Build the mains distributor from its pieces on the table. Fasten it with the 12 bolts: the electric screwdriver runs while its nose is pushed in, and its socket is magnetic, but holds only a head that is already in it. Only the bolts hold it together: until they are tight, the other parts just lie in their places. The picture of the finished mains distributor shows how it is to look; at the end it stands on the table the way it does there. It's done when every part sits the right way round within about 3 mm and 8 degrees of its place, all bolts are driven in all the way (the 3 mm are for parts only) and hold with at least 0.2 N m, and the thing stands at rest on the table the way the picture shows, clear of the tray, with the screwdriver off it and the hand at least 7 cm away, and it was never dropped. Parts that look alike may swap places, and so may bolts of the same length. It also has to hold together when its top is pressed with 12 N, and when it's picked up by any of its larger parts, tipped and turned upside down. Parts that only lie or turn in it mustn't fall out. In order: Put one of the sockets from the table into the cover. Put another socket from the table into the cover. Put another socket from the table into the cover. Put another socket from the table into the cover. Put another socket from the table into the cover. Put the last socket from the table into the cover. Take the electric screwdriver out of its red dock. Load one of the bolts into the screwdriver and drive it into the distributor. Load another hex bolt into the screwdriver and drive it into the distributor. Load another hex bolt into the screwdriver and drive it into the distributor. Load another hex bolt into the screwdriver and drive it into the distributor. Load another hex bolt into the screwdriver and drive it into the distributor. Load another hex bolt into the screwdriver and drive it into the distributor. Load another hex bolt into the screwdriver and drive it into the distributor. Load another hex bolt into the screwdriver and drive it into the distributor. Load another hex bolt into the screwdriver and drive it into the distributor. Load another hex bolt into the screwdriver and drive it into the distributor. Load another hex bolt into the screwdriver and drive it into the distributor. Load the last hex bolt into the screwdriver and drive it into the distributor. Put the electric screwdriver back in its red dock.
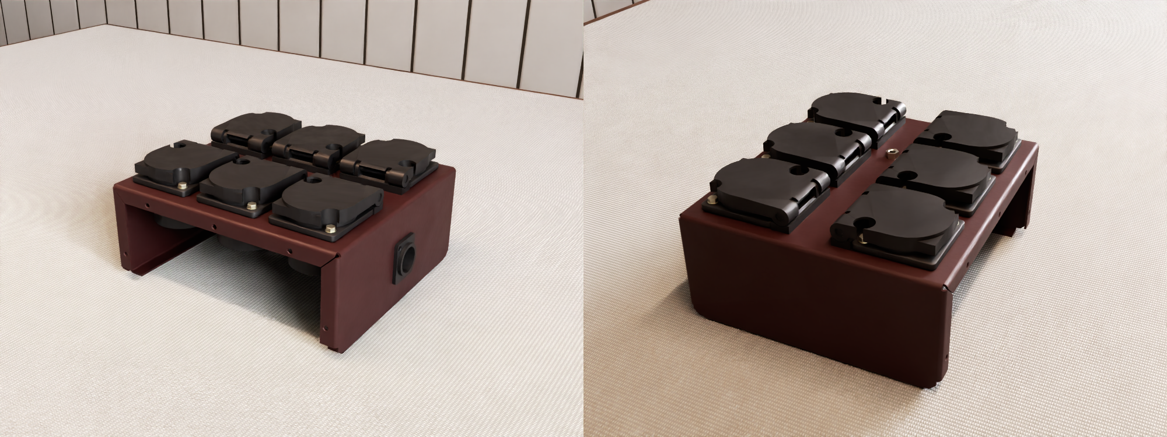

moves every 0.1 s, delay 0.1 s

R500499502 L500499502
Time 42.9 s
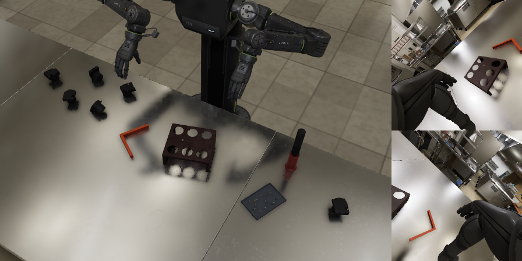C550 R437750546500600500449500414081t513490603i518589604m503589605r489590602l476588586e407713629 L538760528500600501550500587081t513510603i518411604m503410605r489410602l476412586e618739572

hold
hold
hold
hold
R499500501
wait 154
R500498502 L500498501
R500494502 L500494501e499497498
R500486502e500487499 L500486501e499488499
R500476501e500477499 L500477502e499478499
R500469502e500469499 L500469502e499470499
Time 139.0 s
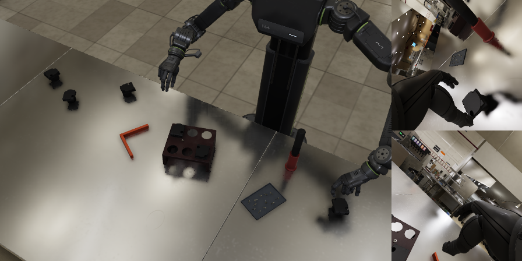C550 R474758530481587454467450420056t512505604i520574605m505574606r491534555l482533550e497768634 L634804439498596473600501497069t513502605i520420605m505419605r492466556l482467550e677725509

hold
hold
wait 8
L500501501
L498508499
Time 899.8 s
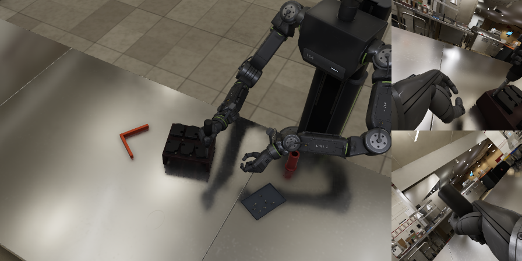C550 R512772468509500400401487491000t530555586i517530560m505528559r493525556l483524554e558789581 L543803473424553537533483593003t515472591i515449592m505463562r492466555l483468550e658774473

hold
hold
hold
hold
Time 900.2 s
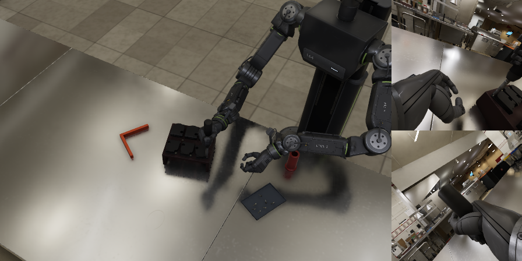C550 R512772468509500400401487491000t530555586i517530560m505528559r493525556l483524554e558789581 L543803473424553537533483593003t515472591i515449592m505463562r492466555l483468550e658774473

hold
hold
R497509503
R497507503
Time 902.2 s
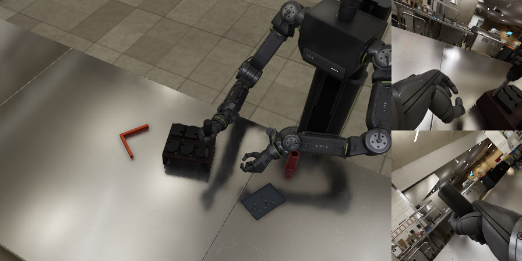C550 R511772468509499400401487491000t530555586i517530560m504528560r492525556l483524554e558789581 L543803473424553537533483593003t515472591i515449592m505463562r492466555l483468550e659774473

Rm500509489
Rt498506496
hold
hold
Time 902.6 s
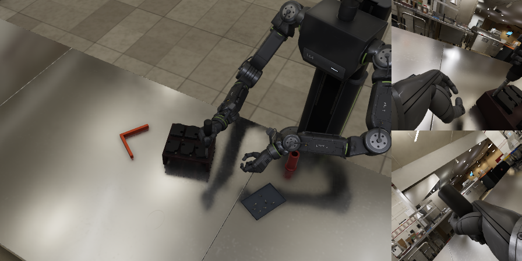C550 R511772468509500400401487491000t530555585i517530560m505528560r492525556l483524554e558789581 L543803473424553537533483593003t515472591i515449592m505463562r492466555l483468550e658774473

hold
R497511503
Rl498510485
hold
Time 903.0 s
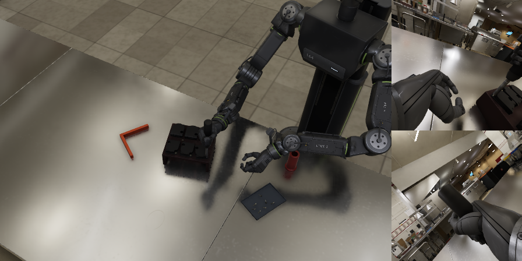C550 R511772468509500400401487491000t530555585i517530560m505528560r492525556l483525554e558789581 L543803473424553537533483593003t515472591i515449592m505463562r492466555l483468550e658774473

hold
hold
hold
R497510504l499510484
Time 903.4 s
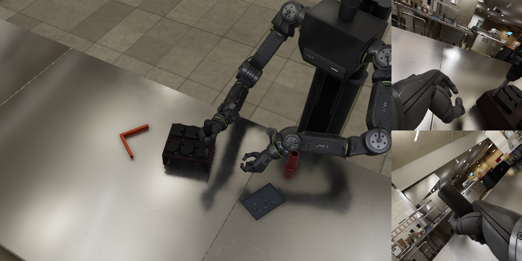C550 R512772468509500400401487491000t530555585i517530560m505528560r492525556l483525554e557789581 L543803473424553537533483593003t515472591i515449592m505463562r492466555l483468550e658774473

hold
Rr499512487
hold
Rm499509488
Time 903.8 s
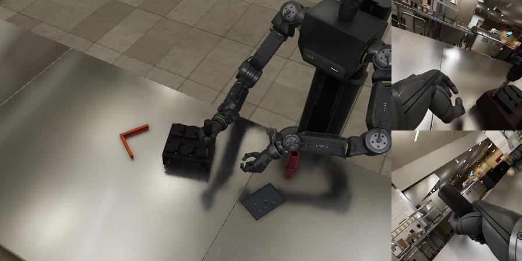C550 R512772468509500400401487491000t530555585i517530560m505528560r493525556l483525554e558789581 L543803473424553537533483593003t515472591i515449592m505463562r492466555l483468550e658774473

Rt498507496
Rr498512487
hold
hold
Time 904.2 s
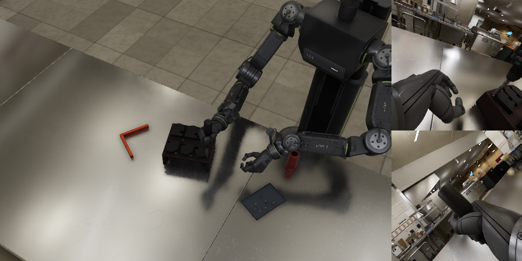C550 R512772468509500400401487491000t530555585i517530560m504528559r493525556l483525554e558790581 L543803473424553537533483593003t515472591i515449592m505463562r492466555l483468550e658774473

hold
Rt498506496
hold
hold
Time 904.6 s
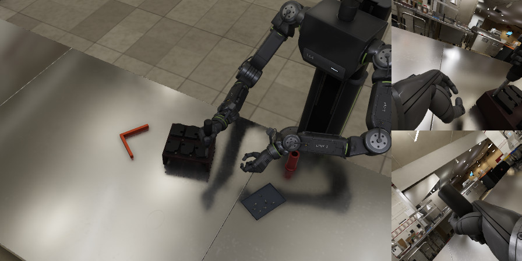C550 R512772468509500400401487491000t530555585i517530560m504528559r493525556l483525554e558790581 L543803473424553537533483593003t515472591i515449592m505463562r492466555l483468550e658774473

hold
hold
hold
hold
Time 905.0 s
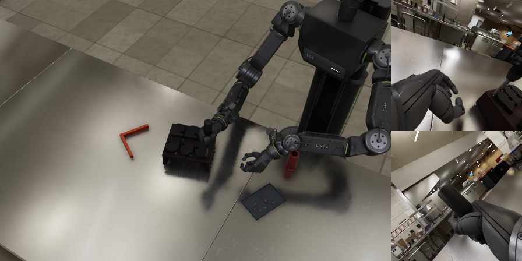C550 R512772468509500400401487491000t530555585i517530560m504528559r493525556l483525554e558790581 L543803473424553537533483593003t515472591i515449592m505463562r492466555l483468550e658774473

R497508503r498512487
R497507503
R497506503
Rm500509489l498510484
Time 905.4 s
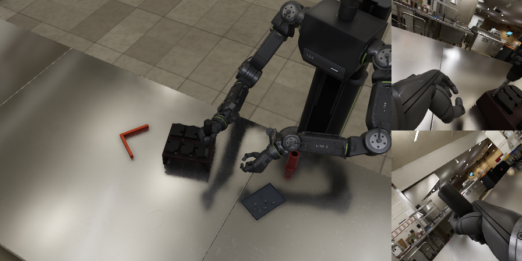C550 R511772468509500400401487491000t530555585i517530560m504528559r493525556l483525554e558789581 L543804473424553537533483593003t515472591i515449592m505463562r492466555l483468550e658774473

hold
hold
R498508503t498506497
hold
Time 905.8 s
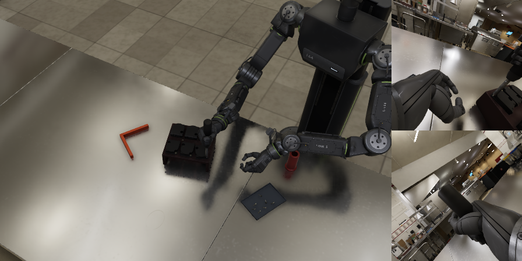C550 R511772469509499400401487491000t530555585i516530560m505528560r493525556l482525554e558790581 L543803473424553537534483593003t515472591i515449592m505463562r492466555l483468550e659774473

R498509503
hold
hold
hold
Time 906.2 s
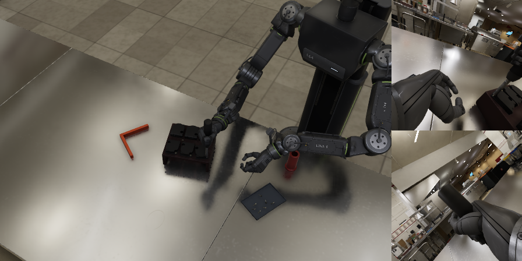C550 R511772469509499400401487491000t530555586i516530560m505528560r493525556l482525554e558790581 L543803473424553537533483593003t515472591i515449592m505463562r492466555l483468550e659774473

Rl499510484
R497510503m499509489
hold
hold
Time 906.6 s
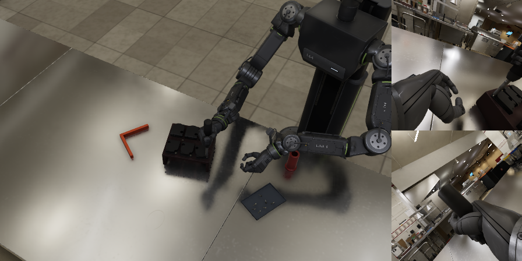C550 R511772469509499400401487491000t530555586i516530560m505528560r493525556l483525554e558790581 L543803473424553537533483593003t515472591i515449592m505463562r492466555l483468550e659774473

hold
Rt498506495
R497510503
R497511503
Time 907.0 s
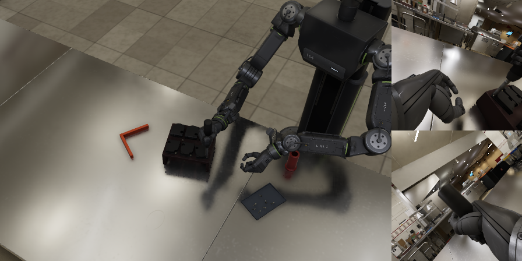C550 R511772468509500400401487491000t530555585i516530560m504528560r493525556l483525554e558790581 L543803473424553537533483593003t515472591i515449592m505463562r492466555l483468550e658774473

hold
hold
R497511503
Rt498505497
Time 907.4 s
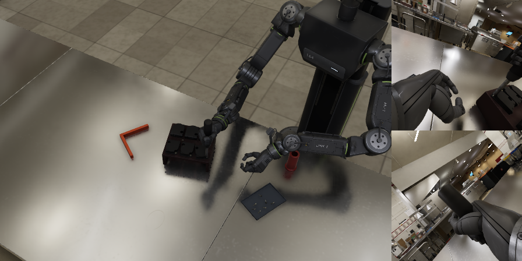C550 R511772468509500400401487491000t530555585i517530560m504528560r493525556l483525554e558790581 L543803473424553537533483593003t515472591i515449592m505463562r492466555l483468550e658774473

R497512503
hold
Rt498505498m500509489
hold
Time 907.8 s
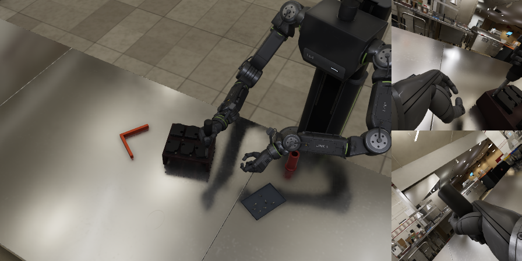C550 R512772468509500400401487491000t530555585i517530560m504528560r493525556l483525554e558789581 L543803473424553537533483593003t515472591i515449592m505463562r492466555l483468550e658774473

Ri500508487
hold
hold
hold
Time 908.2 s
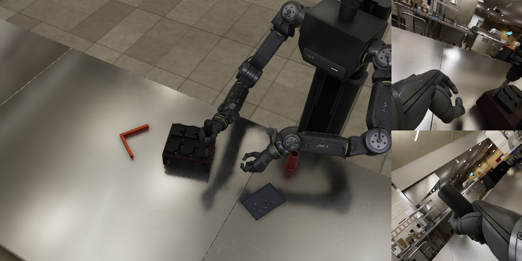C550 R512772468509500400401487491000t530555586i516530560m505528560r493525556l483525554e558789581 L543803473424553537533483593003t515472591i515449592m505463562r492466555l483468550e658774473

hold
hold
hold
hold
